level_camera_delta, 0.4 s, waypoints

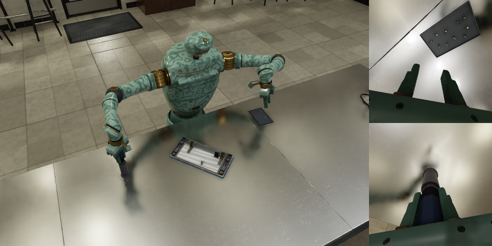R -340 1055 877, -1 100 0, -46 0 -89, 30. L 470 1039 1268, 22 97 -11, 47 -1 88, 40. Base. Camera 1192, -2 68 73, 100 2 0

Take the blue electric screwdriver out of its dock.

R500498500500500500470 L500499500500500500509 B500500500
